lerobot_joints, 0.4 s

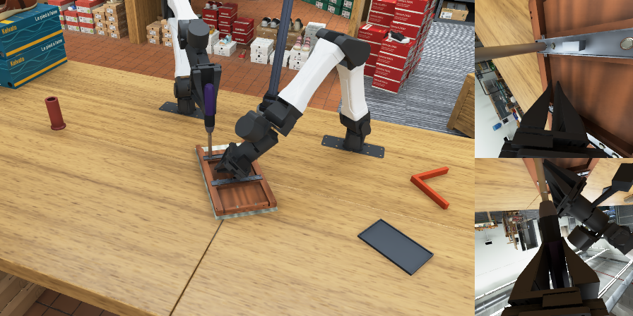R joints 37 -31 136 10 89 0, 330 -93 185, 72 56 -42, -61 79 0, 27. L joints 36 22 116 1 69 58, 375 -46 33, 30 -65 -69, -12 70 -71, 8. Camera 1211 289 725, -77 -26 -59, -34 94 3
{"right_j1.pos": 37.2, "right_j2.pos": -30.9, "right_j3.pos": 135.7, "right_j4.pos": 9.9, "right_j5.pos": 89.5, "right_j6.pos": -0.2, "right_grip.pos": 36, "left_j1.pos": 36.0, "left_j2.pos": 21.5, "left_j3.pos": 115.6, "left_j4.pos": 0.8, "left_j5.pos": 69.4, "left_j6.pos": 58.4, "left_grip.pos": 11}

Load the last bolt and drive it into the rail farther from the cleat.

{"right_j1.pos": 37.4, "right_j2.pos": -30.7, "right_j3.pos": 136.0, "right_j4.pos": 9.6, "right_j5.pos": 89.6, "right_j6.pos": -0.3, "right_grip.pos": 22, "left_j1.pos": 36.0, "left_j2.pos": 21.6, "left_j3.pos": 115.5, "left_j4.pos": 0.8, "left_j5.pos": 69.4, "left_j6.pos": 58.3, "left_grip.pos": 11}
